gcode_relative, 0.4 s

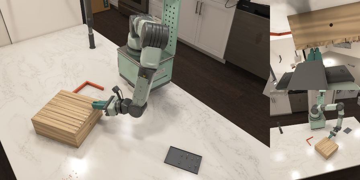R 379 96 122, 52 -82 -23, 84 54 -1, 6. Camera 762 914 913, -48 -62 -62, -79 61 0

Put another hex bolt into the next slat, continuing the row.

G91 G1 X0.0 Y0.0 Z0.0 A0.0 B0.0 C0.0 S21.0
